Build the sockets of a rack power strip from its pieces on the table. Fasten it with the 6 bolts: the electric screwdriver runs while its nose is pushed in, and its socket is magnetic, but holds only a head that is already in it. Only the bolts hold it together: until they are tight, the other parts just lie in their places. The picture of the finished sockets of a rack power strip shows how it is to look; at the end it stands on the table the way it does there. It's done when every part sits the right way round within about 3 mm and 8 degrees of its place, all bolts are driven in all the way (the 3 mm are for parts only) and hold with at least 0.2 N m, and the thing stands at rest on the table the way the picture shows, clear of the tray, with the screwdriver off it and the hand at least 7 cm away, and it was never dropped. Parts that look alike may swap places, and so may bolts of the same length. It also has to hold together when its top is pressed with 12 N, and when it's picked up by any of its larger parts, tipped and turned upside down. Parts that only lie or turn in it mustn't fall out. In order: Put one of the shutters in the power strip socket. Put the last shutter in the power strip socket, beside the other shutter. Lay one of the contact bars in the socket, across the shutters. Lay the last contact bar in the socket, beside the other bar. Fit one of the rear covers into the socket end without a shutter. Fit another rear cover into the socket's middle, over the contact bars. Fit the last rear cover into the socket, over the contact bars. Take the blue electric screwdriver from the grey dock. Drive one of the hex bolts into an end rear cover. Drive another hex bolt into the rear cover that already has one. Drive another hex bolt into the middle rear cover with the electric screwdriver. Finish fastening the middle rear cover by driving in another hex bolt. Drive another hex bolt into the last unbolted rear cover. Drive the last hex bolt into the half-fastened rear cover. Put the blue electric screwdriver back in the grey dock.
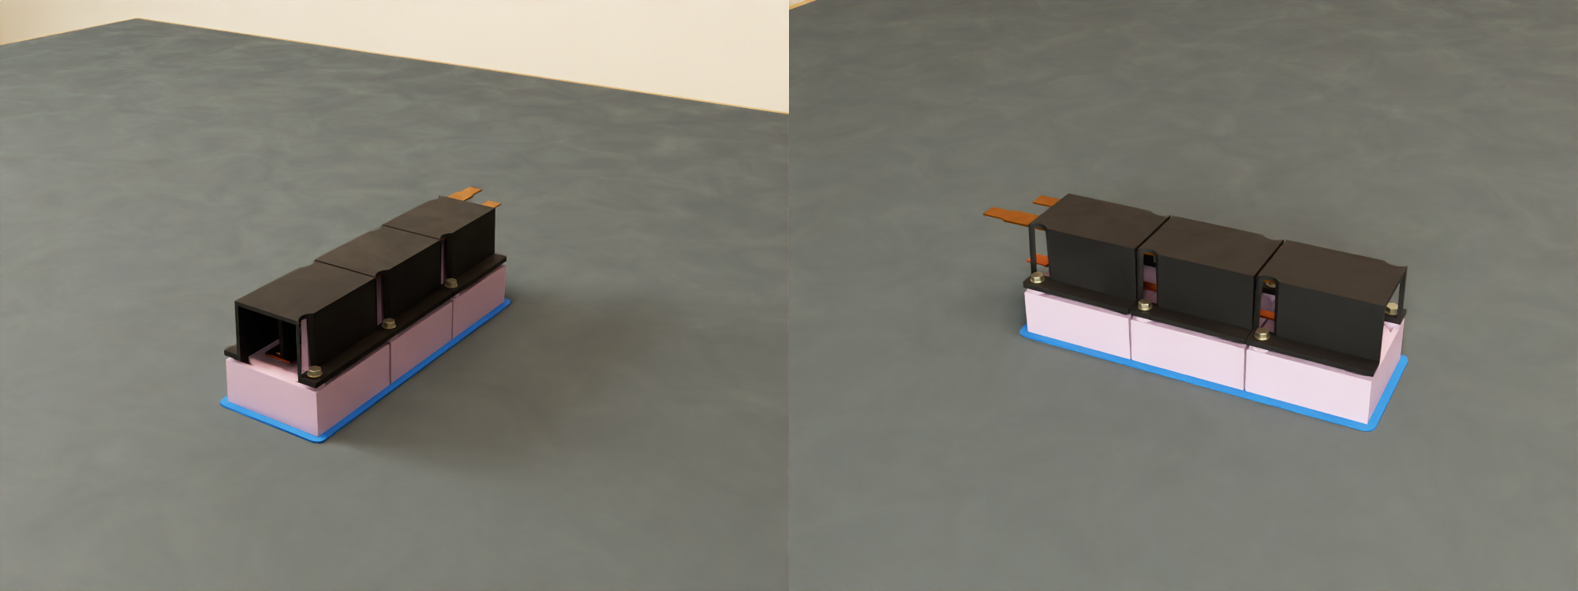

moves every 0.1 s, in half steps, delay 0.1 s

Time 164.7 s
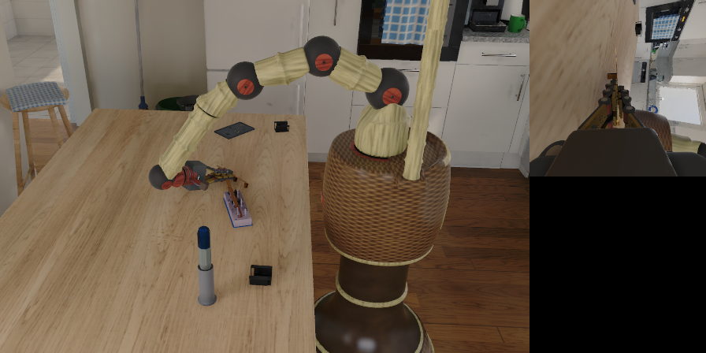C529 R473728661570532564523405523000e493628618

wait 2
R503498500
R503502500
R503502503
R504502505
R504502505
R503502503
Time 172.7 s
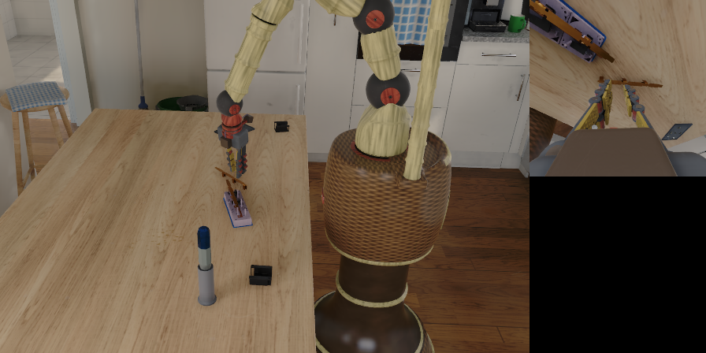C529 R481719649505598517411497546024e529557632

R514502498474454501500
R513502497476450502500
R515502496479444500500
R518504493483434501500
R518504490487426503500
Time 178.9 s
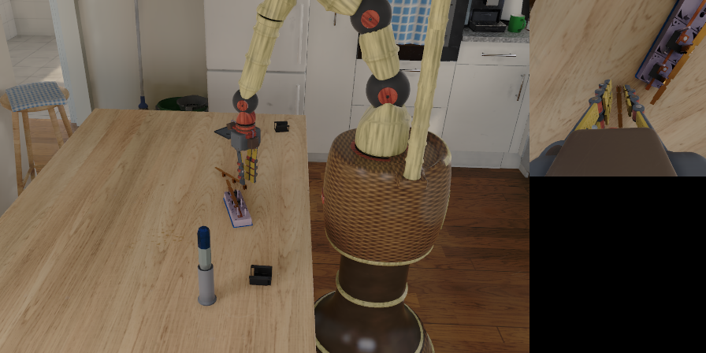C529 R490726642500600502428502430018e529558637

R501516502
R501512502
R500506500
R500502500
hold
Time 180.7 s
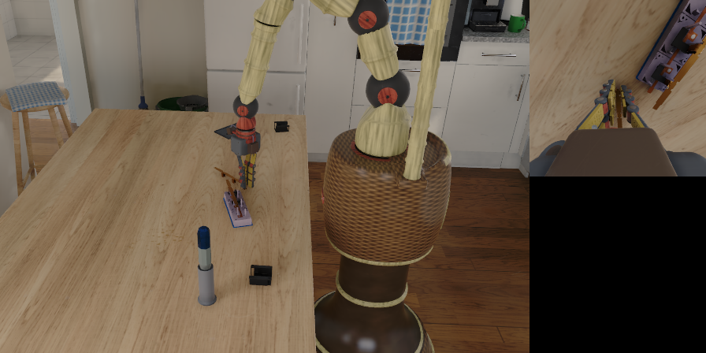C529 R489729643500600502428502430010e526561638

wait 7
R503494500
R503488500
R503480500
R503472497
R502462490500504500500
R503454476500508500500
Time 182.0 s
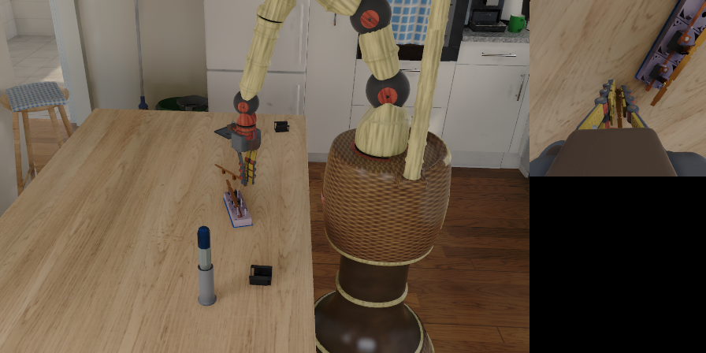C529 R490722641500600502427502432010e530557636

R503450461500510500500
R503454442500514500500
R505460428499520498500
R503466416499524498500
R503472411497524500500
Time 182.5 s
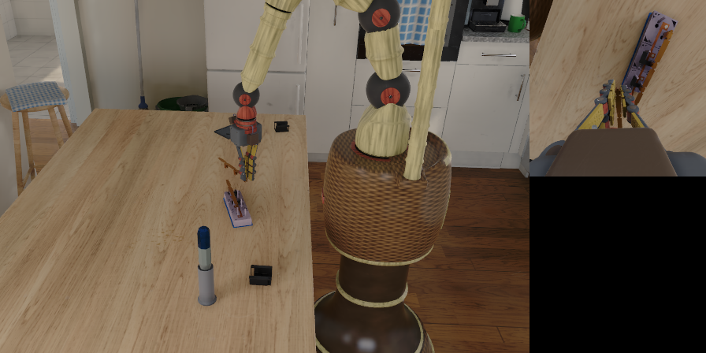C529 R490713626501600503418502443010e538549625

R505480410497524500500
R506488411497526500500e496496451
R505496410497526500500
R503504414497524500500
R505512428497522500500
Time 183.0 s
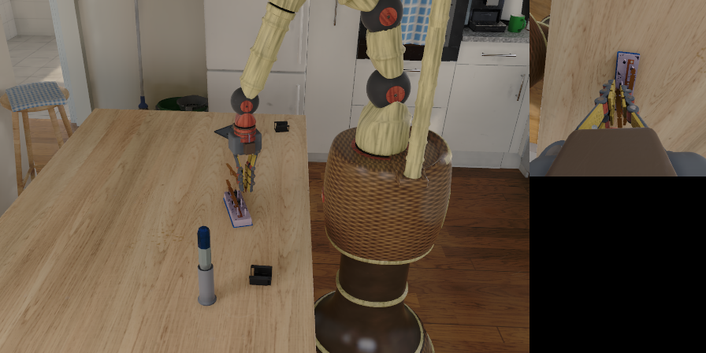C529 R491711602501600503407502463010e539548612

R506512445497518500500
R506510464497512500500
R504508481497508500500
R502502493
hold
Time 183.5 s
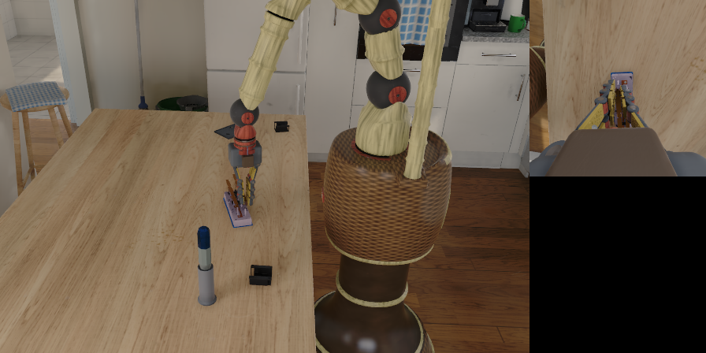C529 R491713592502600501404502473010e537550607

hold
hold
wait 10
R501498502501500502500
R501500502
R504504502
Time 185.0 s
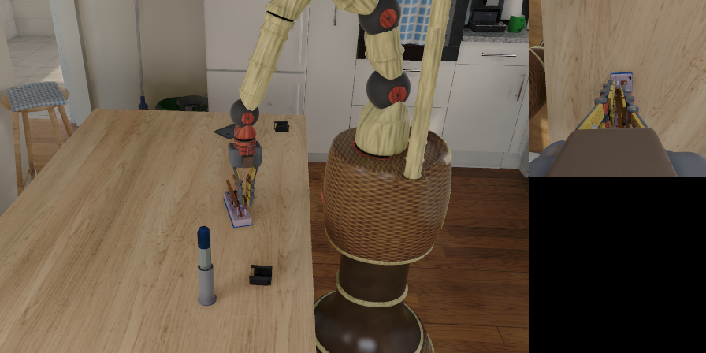C529 R491714592501600502404502473010e537550607

R504508502
R501510502
R501512502501502502500
R503514503
R503514503
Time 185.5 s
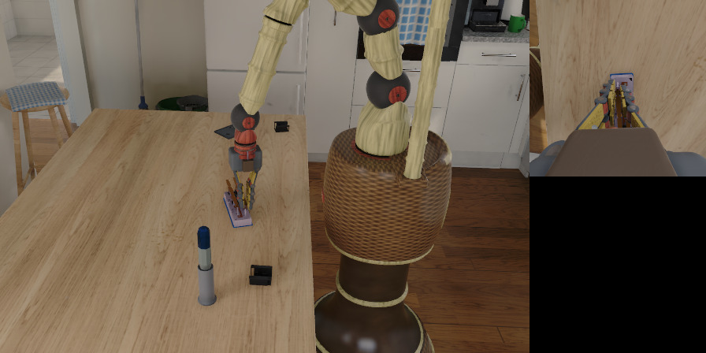C529 R491717592501600502403501474010e535552606

R501510502
R501506502
R503504503
hold
hold
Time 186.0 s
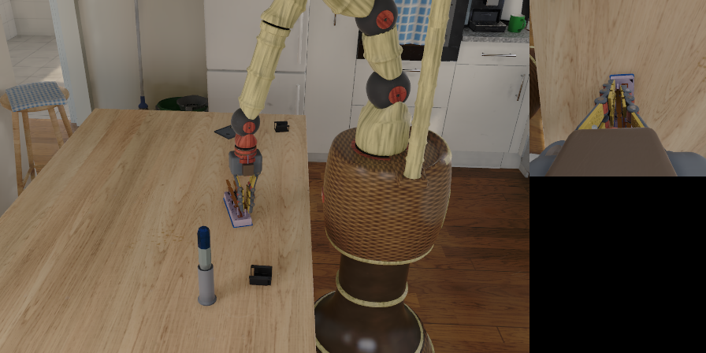C529 R491720593501600502403501474010e533554605

hold
hold
hold
hold
hold
hold
hold
hold
hold
hold
hold
hold
hold
hold
R501496502
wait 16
R501496502500502500500
hold
hold
R501498502
hold
hold
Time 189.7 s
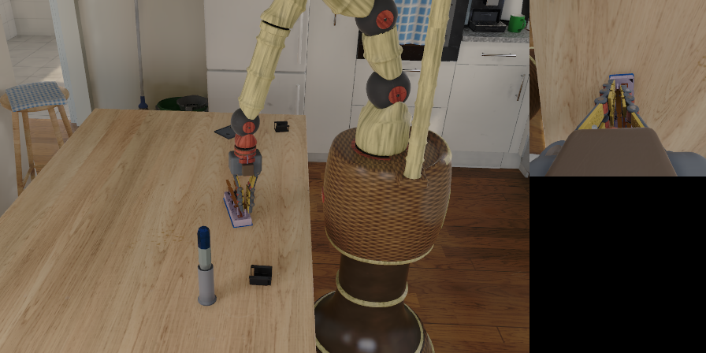C529 R491720592501600502403501475010e533554605

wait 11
R501496502500500500514
R501496502500500500505
hold
hold
hold
hold
hold
R501494502
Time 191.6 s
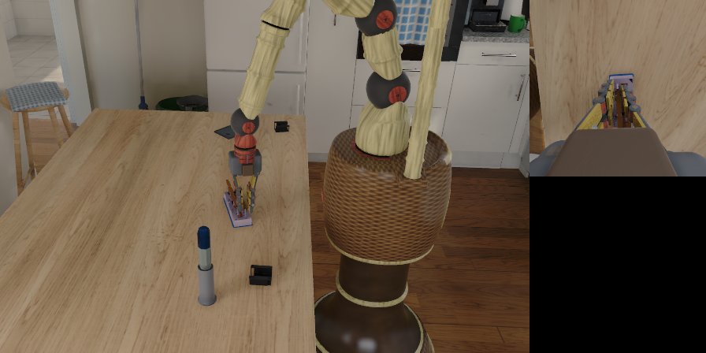C529 R491720592501600502403501475015e533554605

R501490502
R501484502
R503478503
R504474502
R503476500
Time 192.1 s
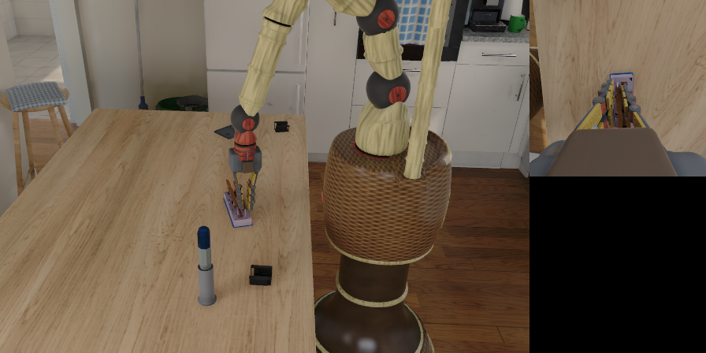C529 R491716593501600502403501475015e536551606

R503484500
R501490502
hold
hold
R501496502
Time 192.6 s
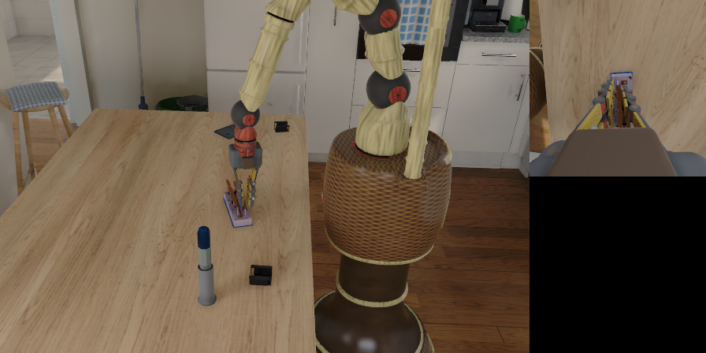C529 R491714592501600502403502475015e537550606

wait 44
R503496500498500501540
R504494492498496501540
R507492481500488500540
R513490460500478500540
R518488440499470498540
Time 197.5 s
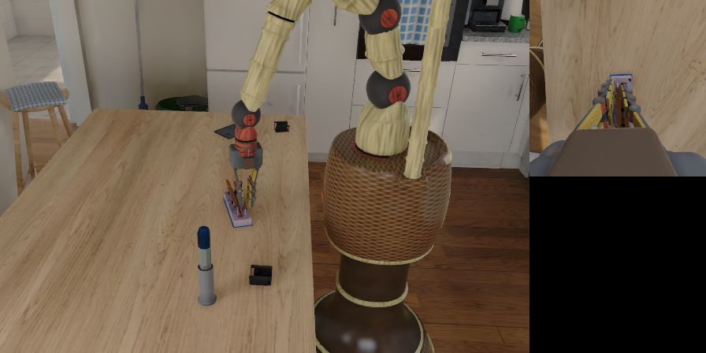C529 R492713589501600502405501469018e539550604

R525486424499462498540
R528484416500454500540
R529490410500450500535
R529496407497450500500
R526502407496452498500
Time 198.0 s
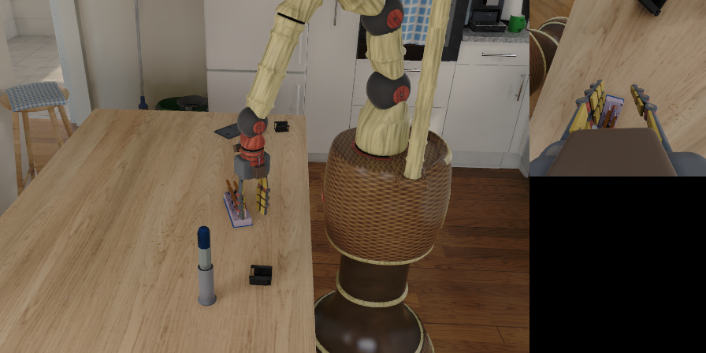C529 R499711567500600503424502435063e544549592

R526504410497452497500
R526504410499450498500
R527506411497450500500
R529510410497450500500
R527514411497452500500
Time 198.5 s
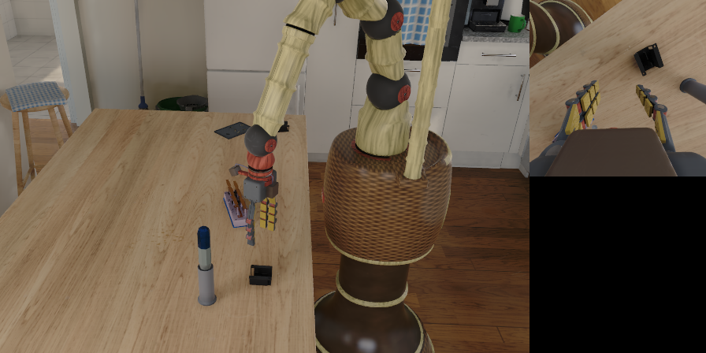C529 R506713543500600503460502408076e547554578

R524516420499458498500
R521516432499464498500
R515514453497472500500
R511510473497482500500
R507502489
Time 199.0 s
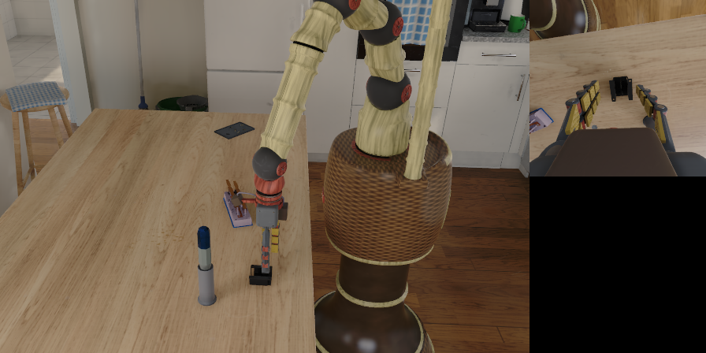C529 R511718525499600502493502400076e548559568

hold
hold
hold
R503498500
hold
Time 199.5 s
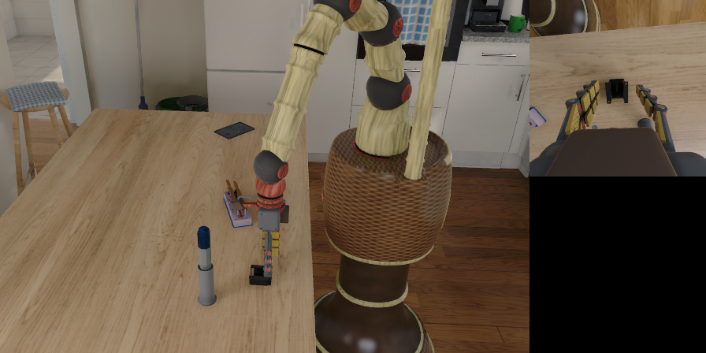C529 R512718524499600502494502400076e548559568

hold
hold
hold
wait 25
R500496503499498498494
R498496504500500494500
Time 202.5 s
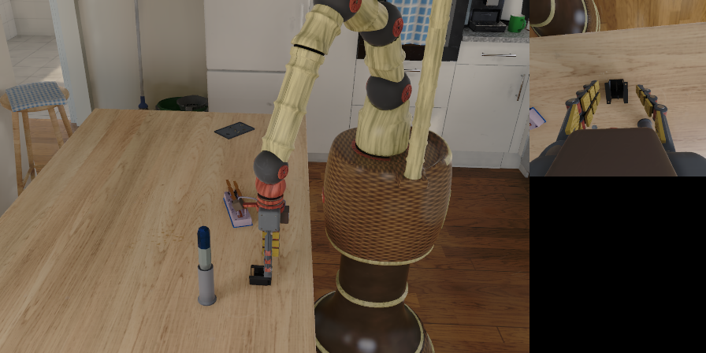C529 R512718524500600501495501400076e548560568

R494496505500500487500
R487496506499500477504
R478494505497500466500
R471498506497500456500
R470502507496500449500
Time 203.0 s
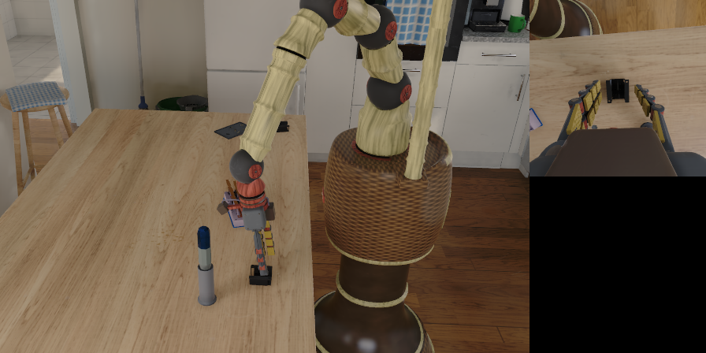C529 R507718525524597501495502400070e536566569

R474510506495500447500
R481518506495500447500
R490526503496500451500
R497528503496502459500
R504526502497502471500
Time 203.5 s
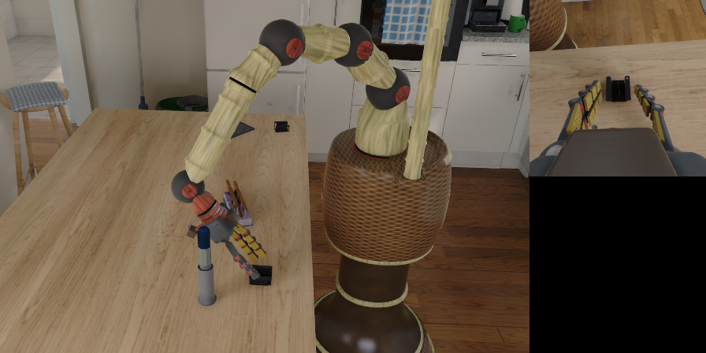C529 R502724525566575498495501400070e515591569

R510520502499500483500
R511512501499500493500
R510506502499500498477
hold
R503498503
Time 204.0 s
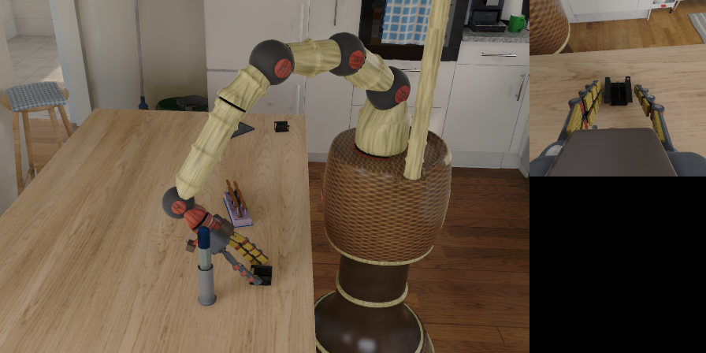C529 R504726525570571497496500400070e512598568

hold
hold
hold
hold
hold
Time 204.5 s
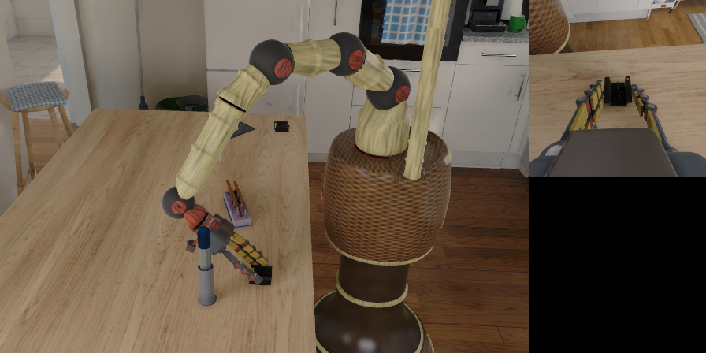C529 R504726525570571497496500400054e512598568

hold
R501498502500500500490
hold
hold
hold
hold
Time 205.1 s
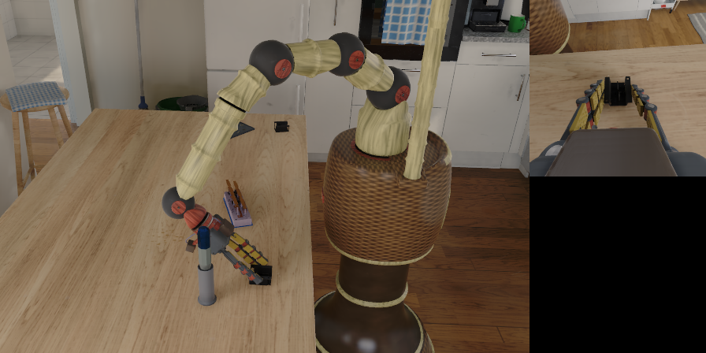C529 R504726525570571497496500400053e512598568

hold
hold
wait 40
R504496502
R504492502
R503486503
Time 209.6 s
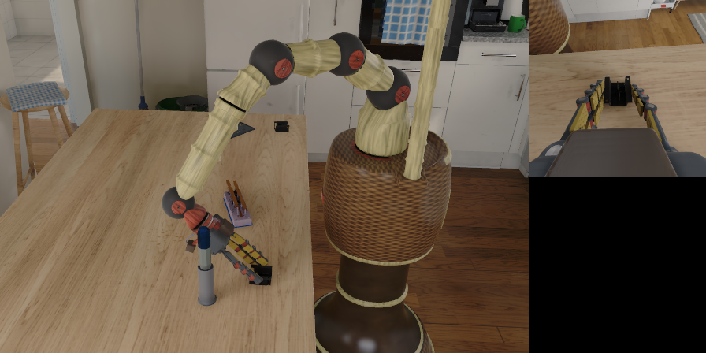C529 R504726525570571497496500400053e512598568

R499476508500504503500
R494468515501508507500
R486462530503514516500
R479464544505522522500
R471468559507530530500
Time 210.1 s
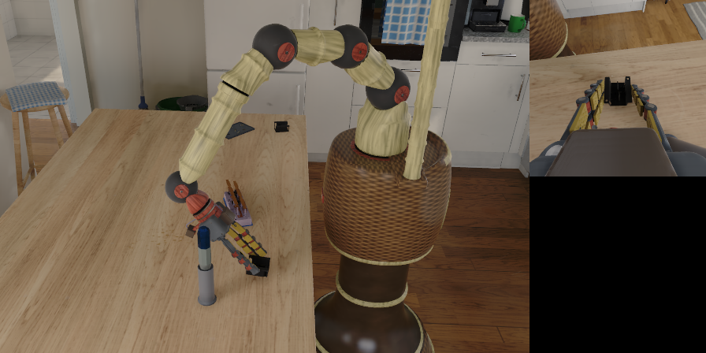C529 R501719531562578491485501401053e515585575

R463474571511536538500
R458480575515540542500
R457484576519542541500
R455488574522542539500
R453490571527542538500
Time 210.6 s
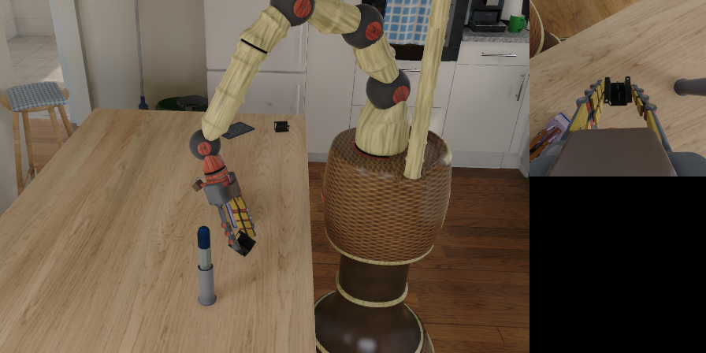C529 R489716550526596486449501414053e526564589

R454494573530542535500
R454494573533542533500
R453498571537542529500
R450500568540542526500
R449504567542542525500
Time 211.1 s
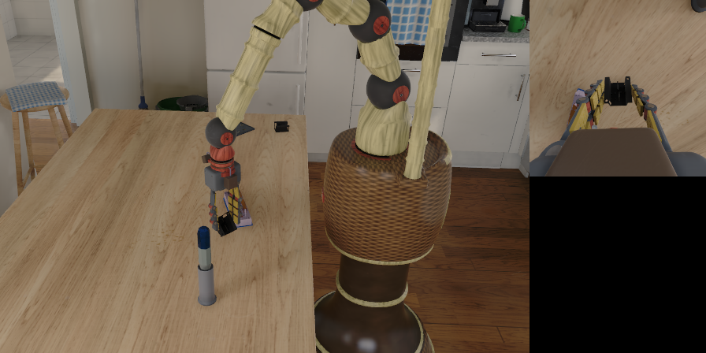C529 R476716569498599512420505441053e530559590

R448504565542542525500
R449506567543542524500
R449510569545542522500
R449512572545542519500
R446514572544540515500
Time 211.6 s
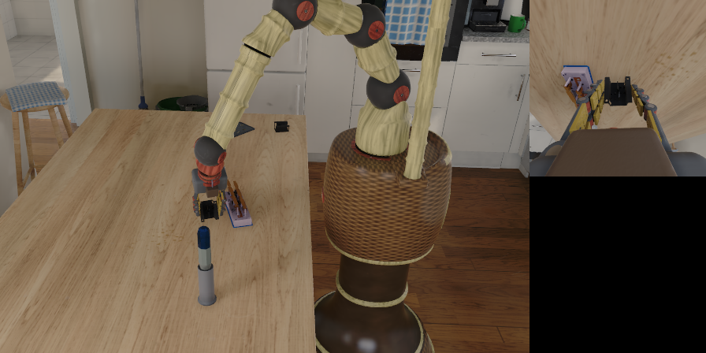C529 R461719587493587550403505478053e522572584

R451518563540536510500
R459522550533530508500
R474520535525520505500
R487516522515512503500
R498510510
